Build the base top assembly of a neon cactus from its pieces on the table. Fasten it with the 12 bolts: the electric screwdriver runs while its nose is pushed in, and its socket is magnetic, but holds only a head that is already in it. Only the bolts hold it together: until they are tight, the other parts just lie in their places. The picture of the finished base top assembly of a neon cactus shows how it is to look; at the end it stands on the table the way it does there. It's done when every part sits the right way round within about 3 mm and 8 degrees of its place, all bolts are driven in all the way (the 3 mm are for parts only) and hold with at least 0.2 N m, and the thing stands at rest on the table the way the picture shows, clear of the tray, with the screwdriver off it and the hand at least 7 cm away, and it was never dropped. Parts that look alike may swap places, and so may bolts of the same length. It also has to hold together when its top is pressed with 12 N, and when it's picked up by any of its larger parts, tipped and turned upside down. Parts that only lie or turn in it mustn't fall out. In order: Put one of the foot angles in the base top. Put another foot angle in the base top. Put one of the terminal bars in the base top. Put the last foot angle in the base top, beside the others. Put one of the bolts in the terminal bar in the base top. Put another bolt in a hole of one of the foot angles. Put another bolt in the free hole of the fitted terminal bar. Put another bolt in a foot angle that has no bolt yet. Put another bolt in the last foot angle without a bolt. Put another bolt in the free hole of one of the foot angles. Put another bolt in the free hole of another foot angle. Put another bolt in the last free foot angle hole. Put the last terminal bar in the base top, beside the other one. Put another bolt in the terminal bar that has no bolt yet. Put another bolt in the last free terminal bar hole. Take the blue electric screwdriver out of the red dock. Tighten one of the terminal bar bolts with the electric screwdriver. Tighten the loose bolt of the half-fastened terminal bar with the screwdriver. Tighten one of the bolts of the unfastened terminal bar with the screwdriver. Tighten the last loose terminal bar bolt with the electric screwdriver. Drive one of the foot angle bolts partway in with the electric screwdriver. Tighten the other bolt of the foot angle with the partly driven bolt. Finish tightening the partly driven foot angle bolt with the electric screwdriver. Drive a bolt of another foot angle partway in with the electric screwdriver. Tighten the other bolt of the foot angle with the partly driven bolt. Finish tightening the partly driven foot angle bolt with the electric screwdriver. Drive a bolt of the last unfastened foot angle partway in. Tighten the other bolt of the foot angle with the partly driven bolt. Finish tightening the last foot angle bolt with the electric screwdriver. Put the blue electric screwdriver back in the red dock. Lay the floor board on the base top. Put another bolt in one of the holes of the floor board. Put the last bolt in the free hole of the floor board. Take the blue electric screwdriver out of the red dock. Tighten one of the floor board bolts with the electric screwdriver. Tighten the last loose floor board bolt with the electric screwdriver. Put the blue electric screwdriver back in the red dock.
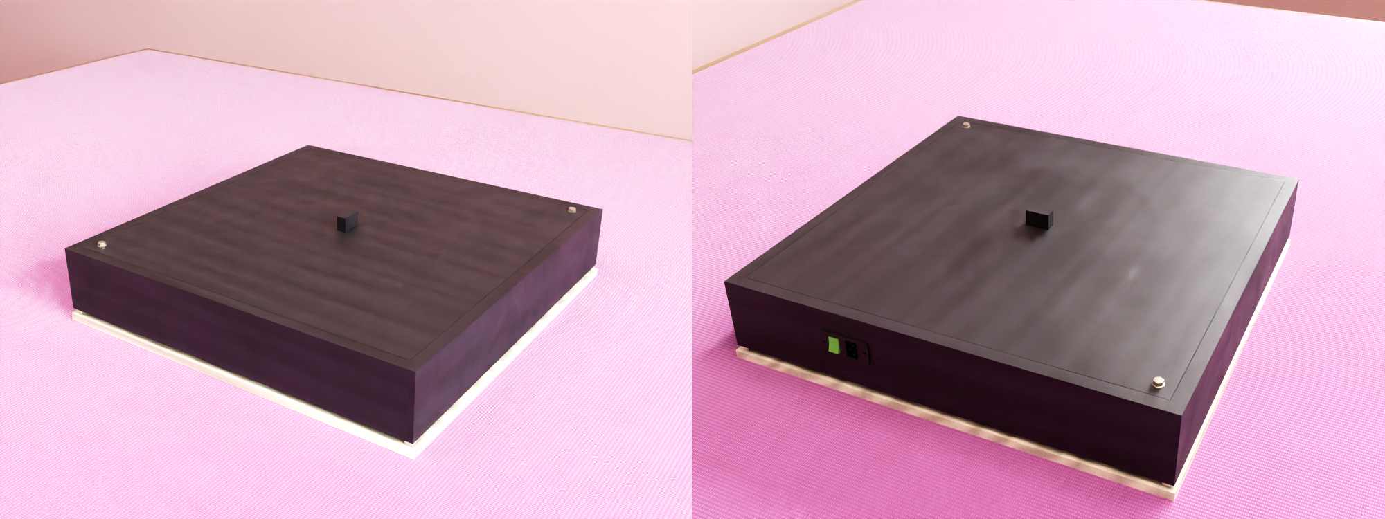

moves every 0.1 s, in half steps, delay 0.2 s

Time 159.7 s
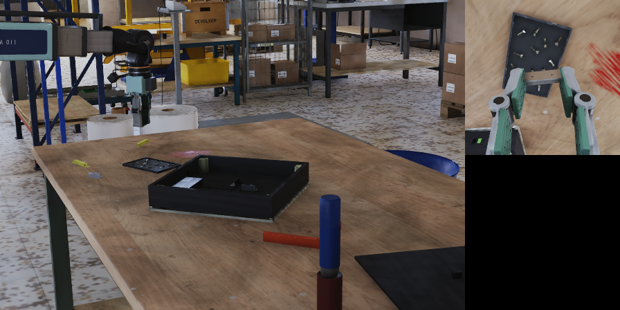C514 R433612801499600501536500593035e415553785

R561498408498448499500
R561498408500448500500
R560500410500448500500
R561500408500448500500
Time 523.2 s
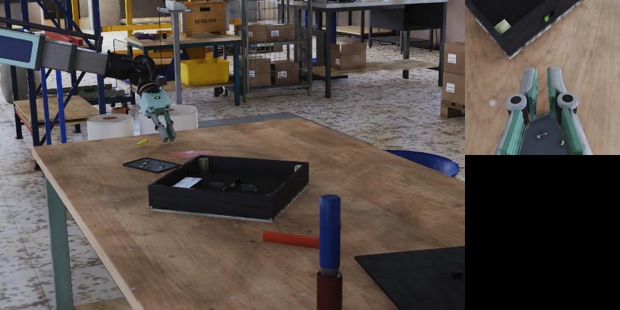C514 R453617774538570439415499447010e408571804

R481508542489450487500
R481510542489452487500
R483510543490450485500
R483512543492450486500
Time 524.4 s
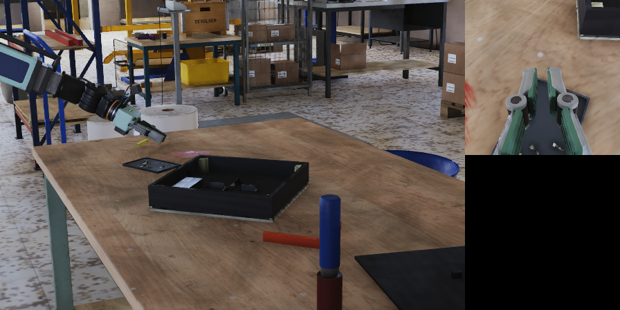C514 R445623793586547480477500403010e374585799

R486554520500478496500
R491552511
R495542504
R499530502
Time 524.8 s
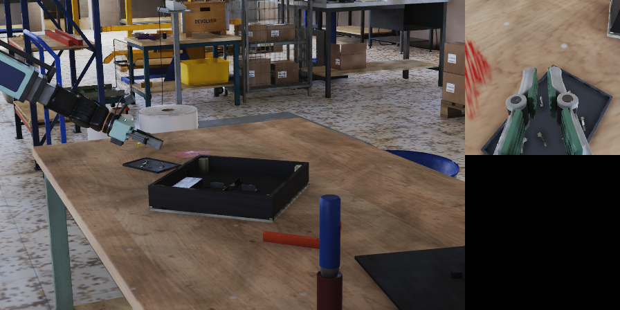C514 R443628797591542495494501400010e370593795

R500520500500498500500
R500514500
hold
hold
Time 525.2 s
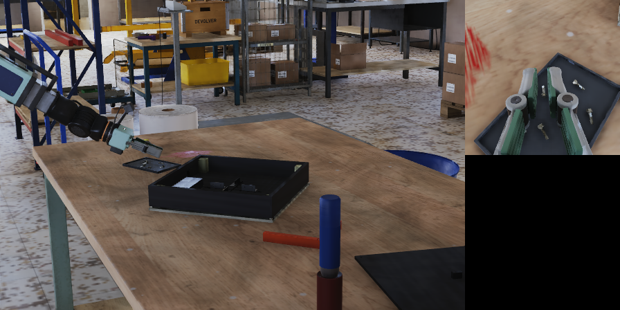C514 R442635798591541498498501400010e370598795

R500502500
hold
hold
hold
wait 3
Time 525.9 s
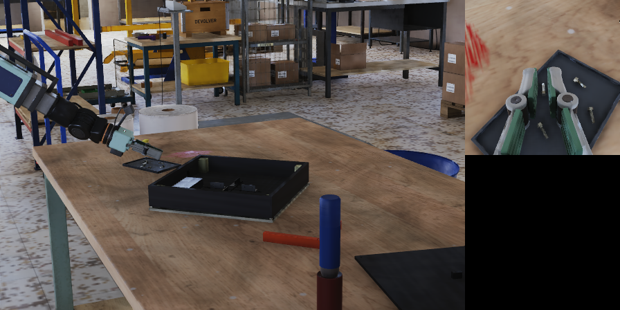C514 R442636798591541499499501400010e370599795

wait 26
R500502500
R500506500
R498512499
R499516497
R499516497
R501516498
R500512500
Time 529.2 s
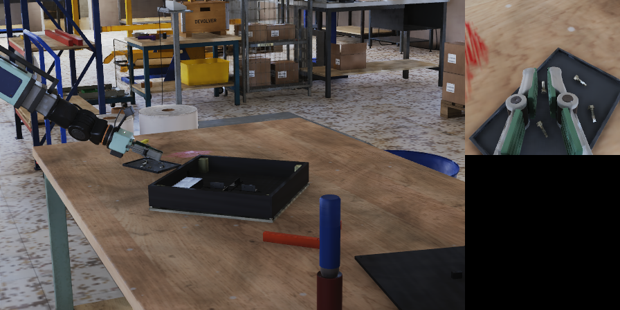C514 R442637798591541499499501400010e370600795

hold
R500504500
R500504500
hold
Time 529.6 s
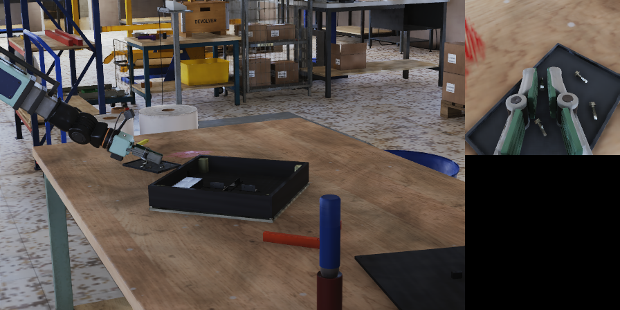C514 R442639798591541499499500400010e370601795

R500504500
hold
hold
R500504500
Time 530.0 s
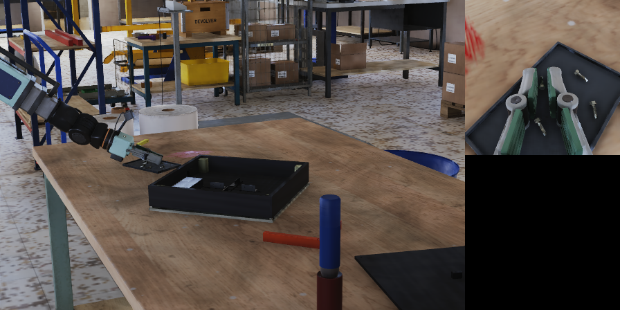C514 R442640798591541499499500400010e370602795

hold
R500500500
hold
hold
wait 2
